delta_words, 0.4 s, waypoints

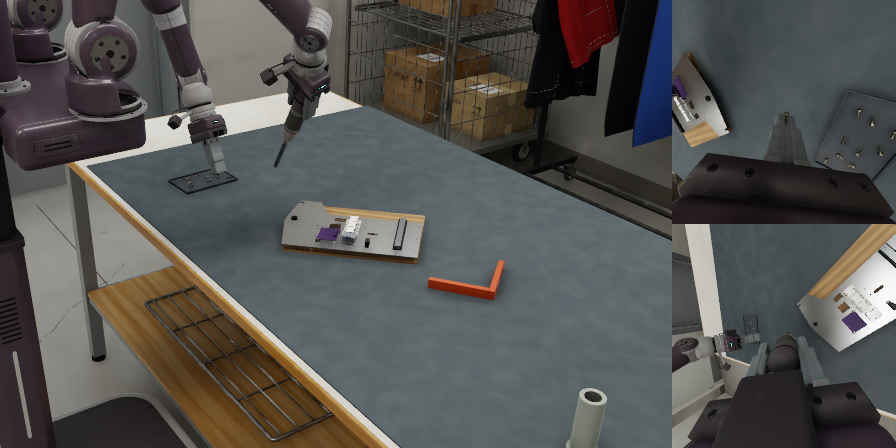R -59 549 1635, -11 84 53, 66 46 -59, 39. L -264 771 1810, 29 90 -32, -59 43 68, 2. Base. Camera 845, 1 45 89, 100 -2 0

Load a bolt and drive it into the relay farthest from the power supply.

R up 1 tipaway 0 close 10 L right 20 up 1 near 25 tipnear 14 ccw 24 tipleft 5 close 2 B500500500
